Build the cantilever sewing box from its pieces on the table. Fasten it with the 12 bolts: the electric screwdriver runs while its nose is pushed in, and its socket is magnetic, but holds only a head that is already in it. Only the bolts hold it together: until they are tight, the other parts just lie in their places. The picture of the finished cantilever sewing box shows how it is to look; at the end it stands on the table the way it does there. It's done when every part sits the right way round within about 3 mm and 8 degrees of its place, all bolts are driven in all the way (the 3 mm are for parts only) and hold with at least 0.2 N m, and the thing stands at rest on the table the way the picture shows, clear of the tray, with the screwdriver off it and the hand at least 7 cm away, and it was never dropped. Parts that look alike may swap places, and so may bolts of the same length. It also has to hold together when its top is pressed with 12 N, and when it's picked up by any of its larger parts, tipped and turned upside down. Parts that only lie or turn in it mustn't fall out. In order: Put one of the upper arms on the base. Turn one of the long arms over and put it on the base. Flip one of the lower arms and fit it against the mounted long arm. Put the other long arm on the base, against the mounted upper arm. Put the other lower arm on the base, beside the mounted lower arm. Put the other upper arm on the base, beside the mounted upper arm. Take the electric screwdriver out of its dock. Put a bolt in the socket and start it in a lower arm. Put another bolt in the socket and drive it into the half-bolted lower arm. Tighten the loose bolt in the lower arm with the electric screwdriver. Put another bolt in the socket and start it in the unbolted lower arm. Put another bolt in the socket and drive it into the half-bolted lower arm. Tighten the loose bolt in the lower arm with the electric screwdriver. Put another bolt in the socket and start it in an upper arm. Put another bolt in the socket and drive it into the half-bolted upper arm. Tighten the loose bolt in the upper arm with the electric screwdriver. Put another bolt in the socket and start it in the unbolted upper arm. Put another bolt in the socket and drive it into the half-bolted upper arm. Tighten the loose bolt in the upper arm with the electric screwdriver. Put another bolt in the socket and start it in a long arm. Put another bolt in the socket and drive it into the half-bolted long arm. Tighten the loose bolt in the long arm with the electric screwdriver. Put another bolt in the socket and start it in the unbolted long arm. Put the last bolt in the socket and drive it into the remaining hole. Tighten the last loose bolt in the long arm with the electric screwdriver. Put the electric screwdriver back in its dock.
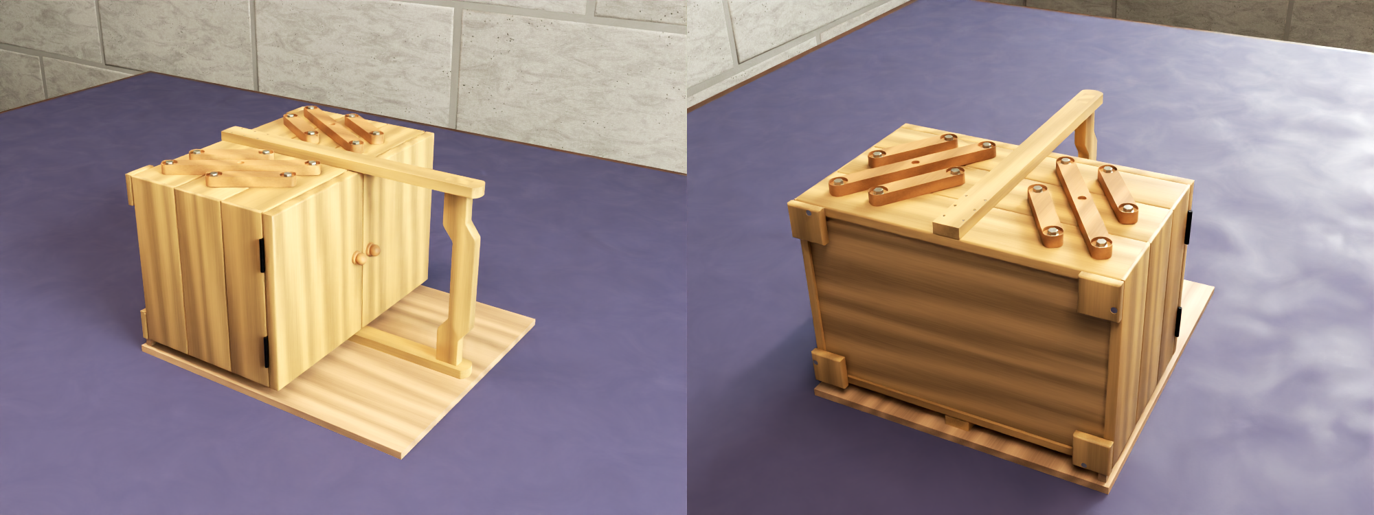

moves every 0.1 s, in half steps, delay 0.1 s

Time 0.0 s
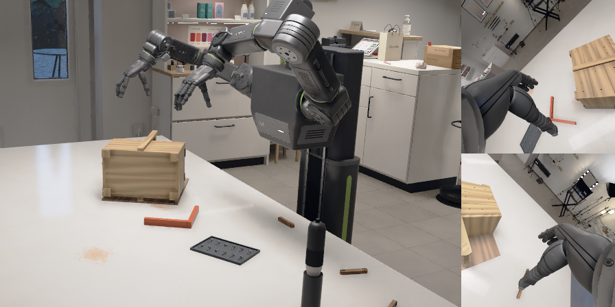C515 R419590757501600500412500452081t513490603i518589604m503589605r489590602l476588586e482568825 L474581668500600500588500548080t513510603i518411604m503411605r489410602l476412586e540528617

R503498500 L503498500
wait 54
R504494499e500496500 L503496497
R504484499e500486500 L503486497e500486500
R504468499e500472500 L504470499e500470500
R503452500e500454500 L503452500e497454500
R503438500e499440499 L503438500e497438500
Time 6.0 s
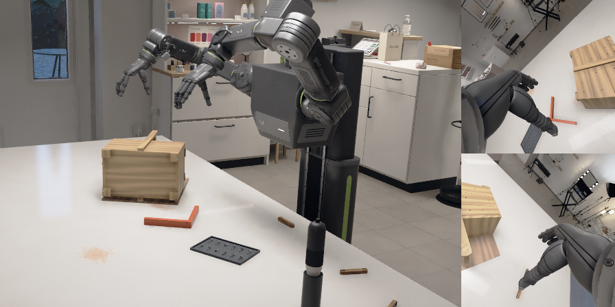C515 R419587757501600500412501452081t513490603i518589604m503589605r489590602l476588586e482564825 L474578668500600500588500548080t513510603i518411604m503411605r489410602l476412586e540524617

R503426500e499428499 L503426500e497426500
R503416500e497420500 L504418499e497416500
R503412500e499414501 L504412499e494410497
R504412499e499414501 L504412499e493408496
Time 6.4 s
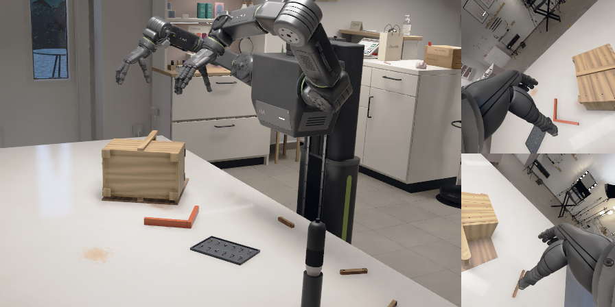C515 R419575757501600500412501452081t513490603i518589604m503589605r489590602l476588586e482552825 L474566668501600499588500548080t513510603i518411604m503411605r489410602l476412586e541513618

R504416499e497418503 L504418499e487408493
R504424499e497426503 L504426499e485412490
R503438500e496438504 L501438499e482420490
R503454500 L501454499e481434488
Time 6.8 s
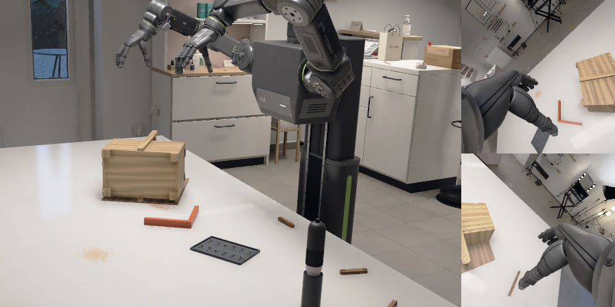C515 R419562757501600500412501452081t513490603i518589604m503589605r489590602l476588586e483539825 L475553668501600499588500548080t513510603i518411604m503411605r489410602l476412586e542502618

R503472500 L503472497e481452488
hold
hold
L504498499
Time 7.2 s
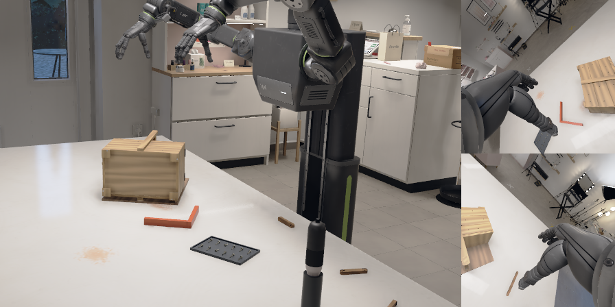C515 R419557757500600500412500452081t513490603i518589604m503589605r489590602l476588586e482536825 L474549668501600499588500548080t513510603i518411604m503411605r489410602l476412586e540496617

hold
hold
hold
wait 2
Li501500500r500513501l500504502
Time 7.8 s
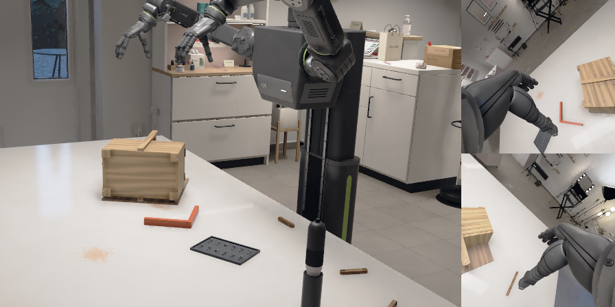C515 R419557757501600500412500452081t513490603i518589604m503589605r489590602l476588586e482536825 L474548668500600500588500548080t513510603i518411604m503411605r489410602l476412586e540496617

Li502500500m501500500r500537494l502524506
Lm502500500r502552471l505549493
Lr502540456l506549469
Lr502519465l504528462
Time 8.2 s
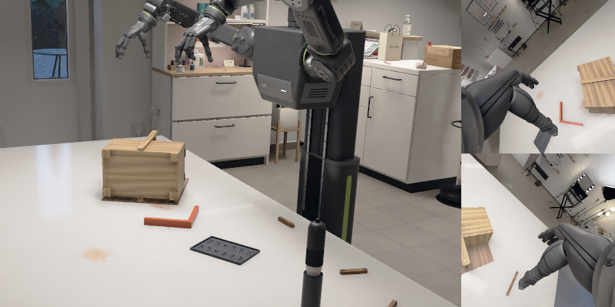C515 R419557757501600500412501452081t513490603i518589604m503589605r489590602l476588586e482536825 L474548668500600500588500548080t513510603i520411604m505411605r491463576l481461579e540496617

hold
Lr500500497l500500491
Lr500500496l501500496
Lr500499496l500500496
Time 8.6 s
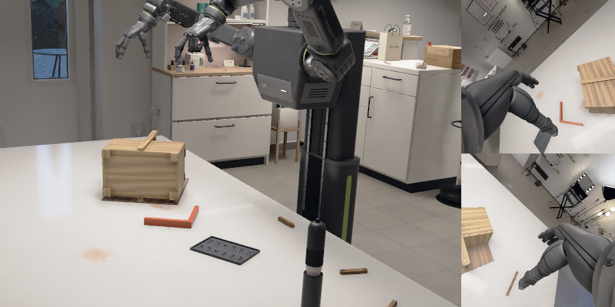C515 R419557757501600500412501452081t513490603i518589604m503589605r489590602l476588586e482536825 L474548668500600500588500548080t513511603i520411604m505411605r491467559l482468553e540496617

Ri501500500r500489501l500497502 Ll500499497
Rm501500500r500467495l501480506 Ll500500499
Ri502500500m502500500r501449473l505453495
Rr502457459l506449471
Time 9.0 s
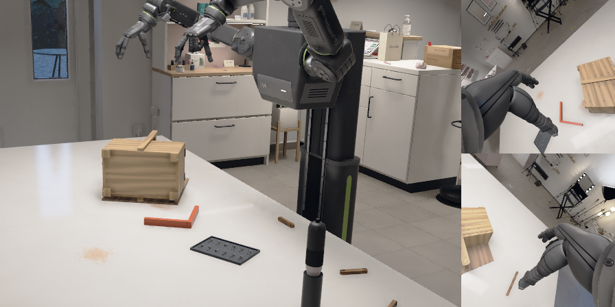C515 R419557757501600500412501452081t513490603i519589604m504589605r490554595l478564592e482536825 L474548668500600500588500548080t513511603i520411604m505411605r491466556l482467550e540496617

Rr502479460l504468461
Rr501495481l501492470
Rl500500489
Rr500500498l500501496
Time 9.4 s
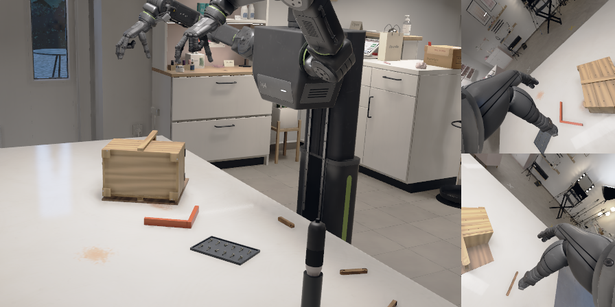C515 R419557757501600500412500452081t513489603i520589604m505589605r492533559l482532552e482536825 L474548668500600500588500548080t513511603i520411604m505411605r491466556l482467550e540496617

R504498499r500501497
hold
hold
hold
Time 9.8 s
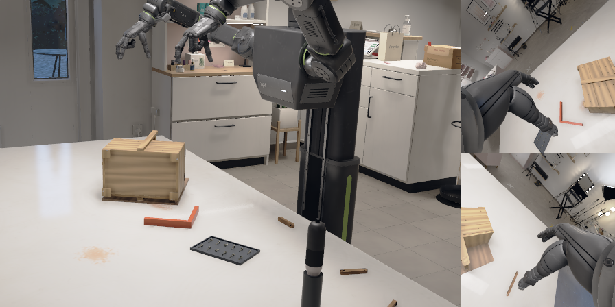C515 R419557757501600500412500452081t513489603i520589604m505589605r492534556l482533551e482536825 L474548668500600500588500548080t513511603i520411604m505411605r491466556l482467550e540496617

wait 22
B500497500
B498489500
B496477500
B495466500
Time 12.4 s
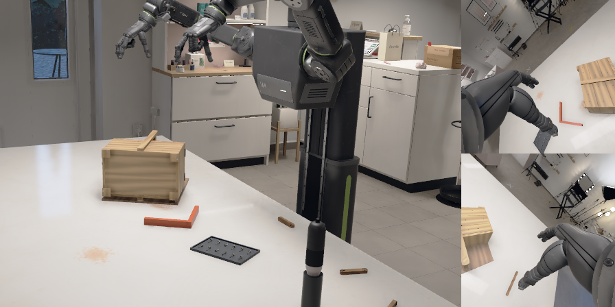C515 R418557758500600501412501452081t513489603i520589604m505589605r492534556l482533551e480536830 L474549669500600500588500548080t513511603i520411604m505411605r491466556l482467550e539496622

B494456500
B493450500
B492446500
B492446500
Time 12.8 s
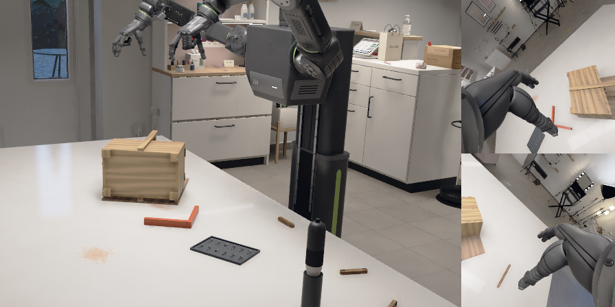C515 R411557778501600500412500452081t513489603i520589604m505589605r492534556l482533551e473536849 L466548689500600500588500548080t513511603i520411604m505411605r491466556l482467550e531496642

B493448500
B494453500
B495461500
B496472500
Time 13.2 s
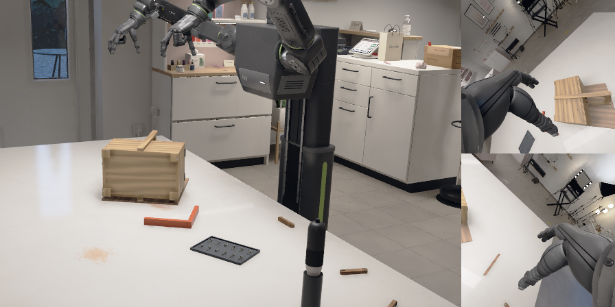C515 R403557799501600500412500452081t513489603i520589604m505589605r492534556l482533551e466536868 L459548710501600499588500548080t513511603i520411604m505411605r491466556l482467550e524496660

B497484500
hold
hold
hold
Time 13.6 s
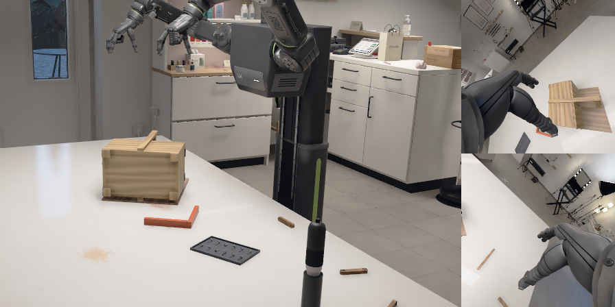C515 R401557804500600500412500452081t513489603i520589604m505589605r492534556l482533551e464536872 L457548715500600499588500548080t513511603i520411604m505411605r491466556l482467550e523497664

hold
hold
hold
hold
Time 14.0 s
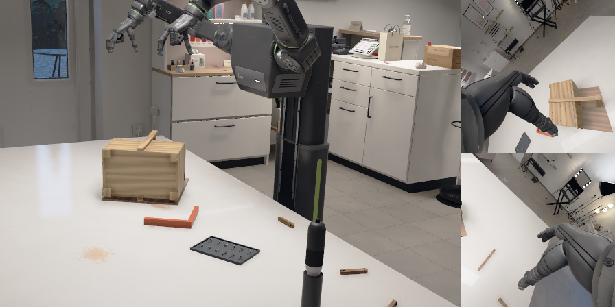C515 R401557804501600500412501452081t513489603i520589604m505589605r492534556l482533551e464536872 L457548715501600500588500548080t513511603i520411604m505411605r491466556l482467550e523496665

hold
hold
hold
hold
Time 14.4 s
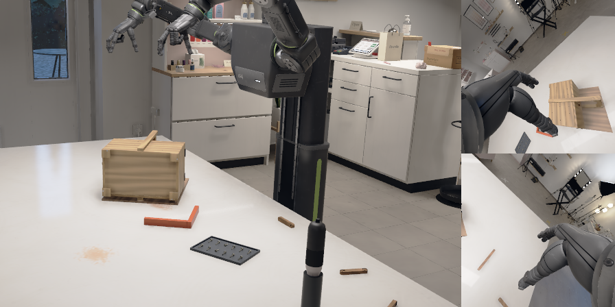C515 R401557804500600500412500452081t513489603i520589604m505589605r492534556l482533551e464536872 L457548715500600500588500548080t513511603i520411604m505411605r491466556l482467550e523496665

hold
hold
hold
hold
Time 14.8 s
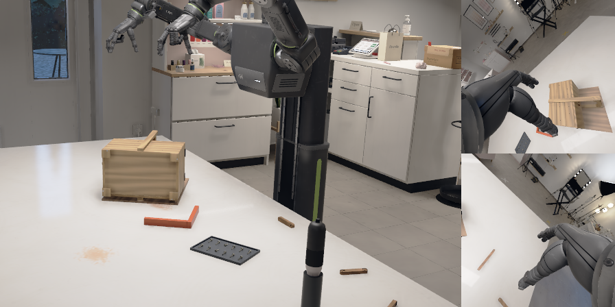C515 R401557804501600500412500452081t513489603i520589604m505589605r492534556l482533551e464536872 L457548715500600500588500548080t513511603i520411604m505411605r491466556l482467550e523496665

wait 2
L503500497t500499500m500501500
L505506490
L508514479t500498501i500502501m500503500e514498492
L510528458e533494485
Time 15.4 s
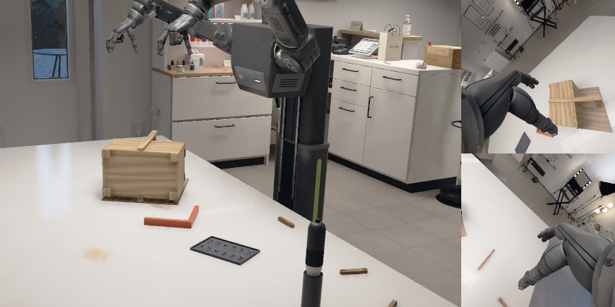C515 R401557804501600500412500452081t513489603i520589604m505589605r492534556l482533551e464536872 L457549714500600500588500548080t513509603i520411604m505411605r491466556l482467550e523497664

L513542435t500496501i500505501e549492482
L518556414t500495501i500502500e560496476
L521566400t500488502i500504501m500504500r500500499l500500499
L524570392t500479502i500508502m500510501r500500497l500500498e559538446
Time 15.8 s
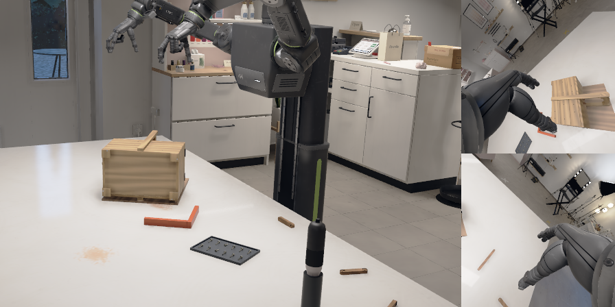C515 R401557804501600500412500452081t513489603i520589604m505589605r492534556l482533551e464536872 L458556704500600500588500548077t513505605i520415605m505414605r491466556l482467550e532496660

L524574389t500477500i500511502m500512500l501500498
L530576392t501474497i499514501m500513499l501500498
L537578396t501481496i499511500m500510499r500500498l501499498
L547580401t500512499i501501498m500503500r500500502l500500501e572590440
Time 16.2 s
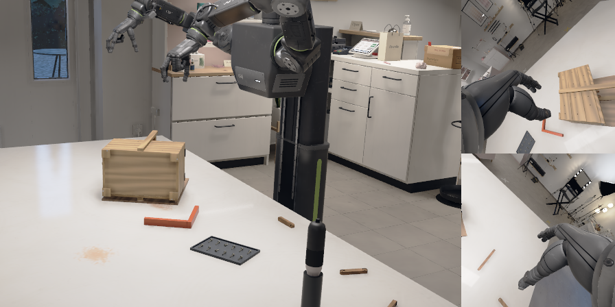C515 R401557804501600500412501452081t513489603i520589604m505589605r492534556l482533551e464536872 L462568686500600500588500548035t513477605i519429607m505428605r492466553l483467548e542507649

L555580407t499518501i501499498r500500502e581604443
L560580410i501497499e590616450
L565580411t500504500i500502499m500502500r500500501l500500501e599620462
L569580413i500502500r500500501l500500501e605618477
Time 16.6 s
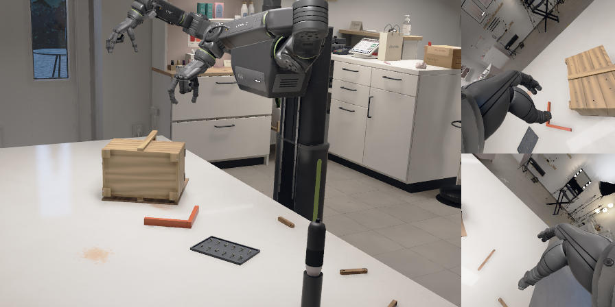C515 R401557804501600500412500452081t513489603i520589604m505589605r492534556l482533551e464536872 L470582671500600500588500548048t512491605i520429606m505429605r492466555l482467549e557525641

L573580417t500496500
L580580424t500497500i500501500e616600509
Re499504499 L587578432t500490499i500505500m500504500r500500499l500500499
L592578440500498500500t501480496i499510499m500510498r500500497l501500498
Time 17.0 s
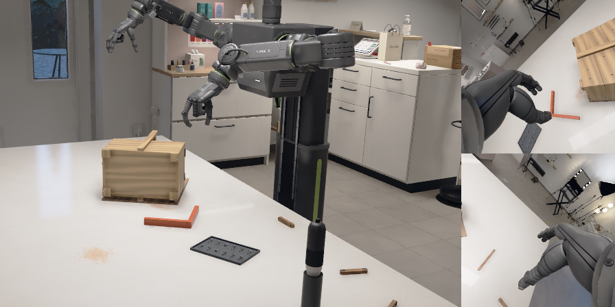C515 R401557804500600500412500452081t513489603i520589604m505589605r492534556l482533551e464537872 L482595657500600500588500548043t513487605i520432605m505432605r492466555l482467550e576542641

L596578445t502478495i499512498m500512497e615558546
Re500498500 L599576448t502479493i499513497m500513496r500500498l501500498
L603576449t501491498i500508499m500508499r500500498l501500498e603534559
Re497506500 L606574452t498516505i501495502m500495503r500500502l500500502
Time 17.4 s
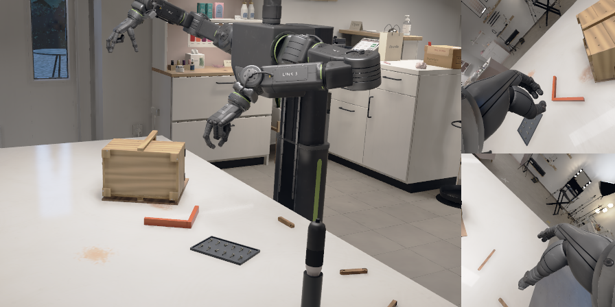C515 R401557804501600500412500452081t513489603i520589604m505589605r492534556l482533551e464536872 L497608648500600500588500548004t515463599i519447603m505446602r492466552l483467547e594551649

L607572456t498520506r500500502e589514568
Re501496501 L611568463m500494502
L614568472r500500502
L617566478t500502500e569500573
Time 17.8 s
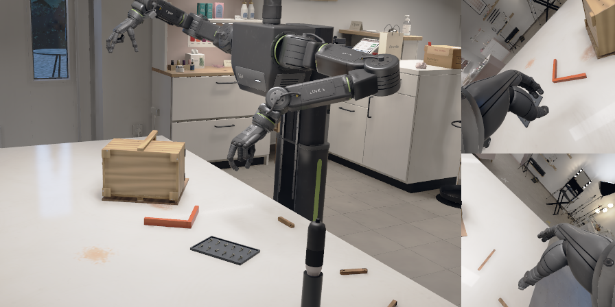C515 R401557804501600500412501452081t513489603i520589604m505589605r492534556l482533551e464536872 L515620641500600500587500548027t513480605i520440605m505440605r492466554l482467549e609553661

Re500498500 L619566481
L619566481
L618564482499498499500
L609560482
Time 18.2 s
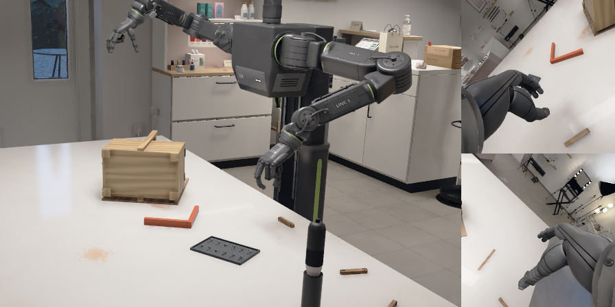C515 R402557804501600500412501452081t513489603i520589604m505589605r492534556l482533551e464536872 L534631637500600500588500548028t513481604i520440605m505440605r492467556l482467550e617550670

L598550484
L577538488
L555526492
L531514495
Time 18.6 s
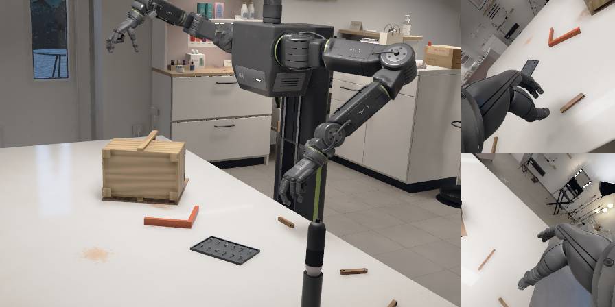C515 R402557804500600500412500452081t513489603i520589604m505589605r492534556l482533551e464536872 L549639635500600500587500549029t513481604i520440605m505440605r492467556l482467550e618545672

hold
L506502500
hold
hold
hold
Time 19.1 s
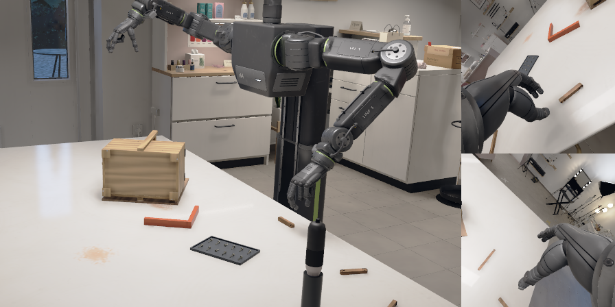C515 R402557804500600500412500452081t513489603i520589604m505589605r492534556l482533551e464536872 L552640635501600500587500549029t513481604i520440605m505440605r492467556l482467550e618544672

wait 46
L496506504
L484518515500498500500
L472530523499496501500
L468538527
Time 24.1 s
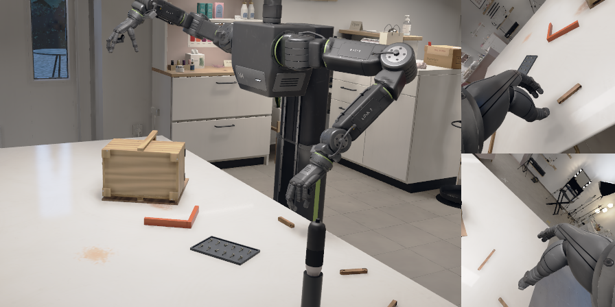C515 R401557804500600500412500452081t513489603i520589604m505589605r492534556l482533551e464536872 L550643636501600500587500550029t513481604i520440605m505440605r492467556l482467550e619550674

L468538527499496501500
L471538522500496500500e484532483
L477538516500496500500
L486538511
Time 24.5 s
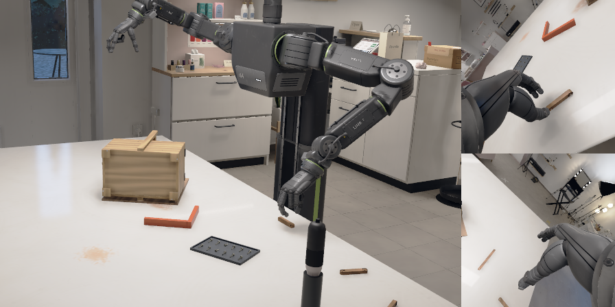C515 R402557804500600500412500452081t513489603i520589604m505589605r492534556l482533551e464536872 L545649640501600499585500552029t513481604i520440605m505440605r492467556l482467550e618557673

L490536510501500501500
L490526510503502503500e447472435
L490514507
L493506501
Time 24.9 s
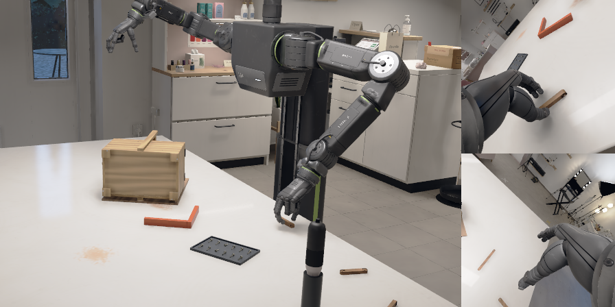C515 R401557803501600500412501452081t513489603i520589604m505589605r492534556l482533551e464536872 L543654641500600500585500552029t513481604i520440605m505440605r492467556l482467550e608551660

L492500497
L489500494
L487500493
L489500491e483496485
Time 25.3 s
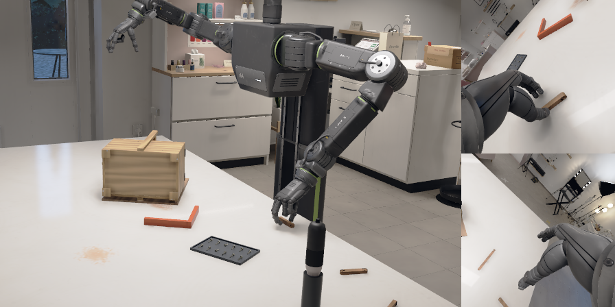C515 R401557804500600500412500452081t513489603i520589604m505589605r492534556l482533551e464536872 L541654640500600500585500552029t513481604i520440605m505440605r492467556l482467550e606551658

L492498494
L497494497
L503488503e499486499
Re499506499 L508478506
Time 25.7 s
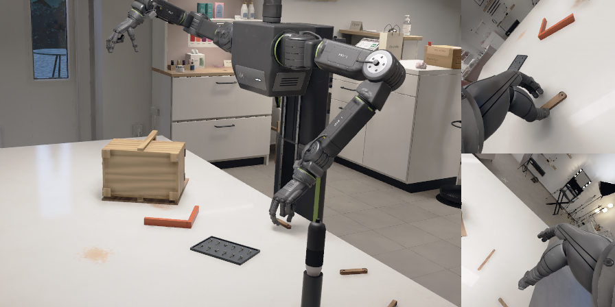C515 R401557804500600500412500452081t513489603i520589604m505589605r492534556l482533551e465535873 L540653639500600500585500552029t513482604i520440605m505440605r492467556l482467550e605550657

L513472507e512474510
Re496514498 L514472509
L511476506
hold
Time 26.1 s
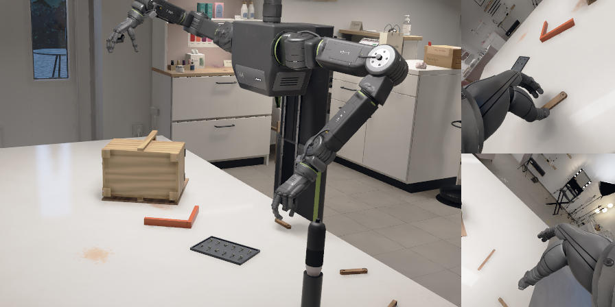C515 R402557804500600500412500452081t513489603i520589604m505589605r492534556l482533551e464535872 L542649641500600500585500552029t513482604i520440605m505440605r492467556l482467550e607546659

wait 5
L501498501
hold
hold
hold
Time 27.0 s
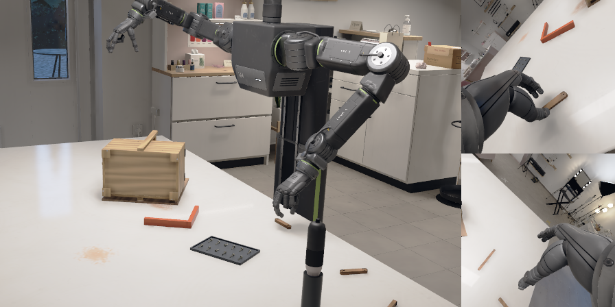C515 R401557804500600500412500452081t513489603i520589604m505589605r492534556l482533551e464536872 L543648641500600500585500552029t513482604i520440605m505440605r492467556l482467550e608545659

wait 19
L501504501
L501510501
L500518500
L500524500e485516487
L500526500
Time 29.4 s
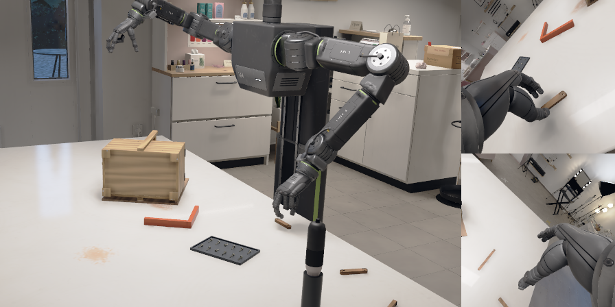C515 R401557804500600500412500452081t513489603i520589604m505589605r492534556l482533551e464536872 L543650641500600500585500552029t513482604i520440605m505440605r492467556l482467550e607547658

L501526501
L501520501e485510487
Re503496500 L501514501
L501508501
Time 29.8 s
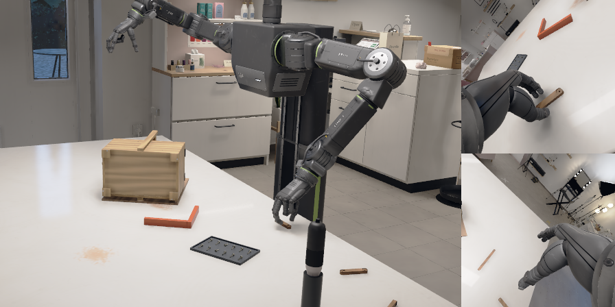C515 R401557804500600500412500452081t513489603i520589604m505589605r492534556l482533551e464537872 L542654641500600500585500552029t513482604i520440605m505440605r492467556l482467550e604549656

hold
hold
hold
hold
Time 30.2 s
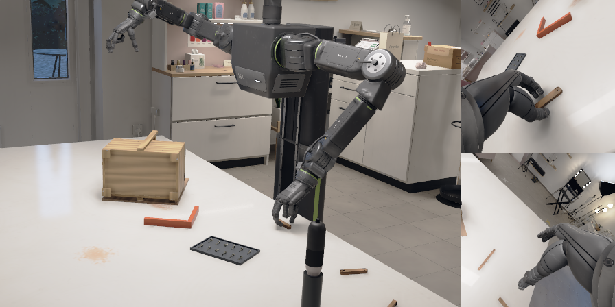C515 R401557804500600500412500452081t513489603i520589604m505589605r492534556l482533551e464536872 L542655641500600500585500552029t513482604i520440605m505440605r492467556l482467550e604549656

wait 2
L501500501e492496494
Re500500500 L501502501
Le488496490
L501504499
L500502500
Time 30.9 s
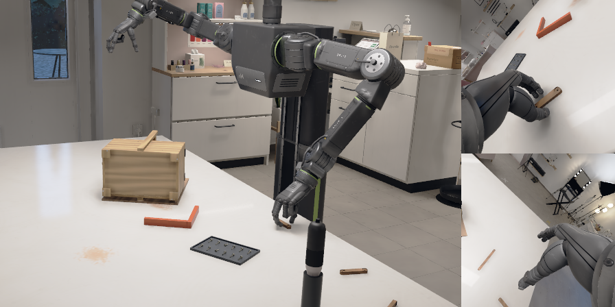C515 R401557804500600500412500452081t513489603i520589604m505589605r492534556l482533551e464536872 L542655641500600500585500552029t513482604i520440605m505440605r492467556l482467550e603549655

L500504500
Le489498491
L501502501
L501502501
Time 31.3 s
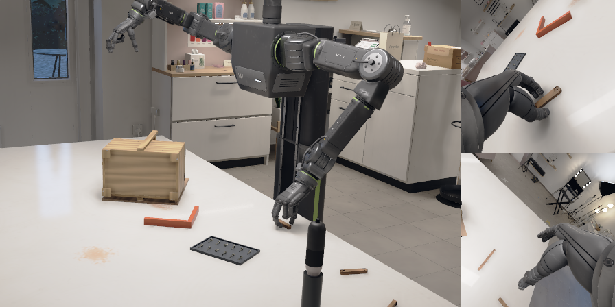C515 R401557804500600500412500452081t513489603i520589604m505589605r492534556l482533551e464535872 L542656641500600500585500552029t513482604i520440605m505440605r492467556l482467550e601548654

L501504501
Le489498491
L501500501e500500500
hold
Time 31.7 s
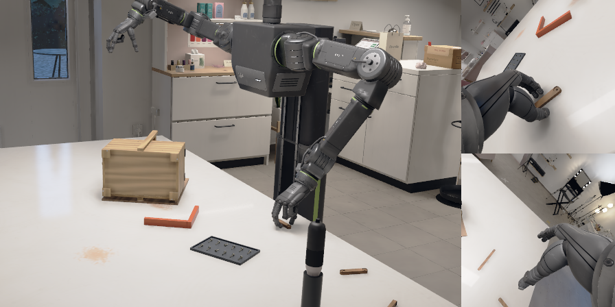C515 R401557804500600500412500452081t513489603i520589604m505589605r492534556l482533551e465535872 L542656641500600500585500552029t513481604i520440605m505440605r492467556l482467550e600548653

hold
hold
hold
hold
